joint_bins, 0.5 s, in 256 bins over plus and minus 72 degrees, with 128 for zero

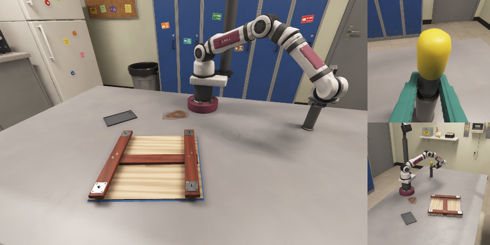R joints -56 62 66 28 99 19, 92 499 135, -82 30 -48, 34 94 0, 29. Camera 867 158 434, -81 -26 -52, -29 96 -2

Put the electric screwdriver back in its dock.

128 129 128 128 128 128 160
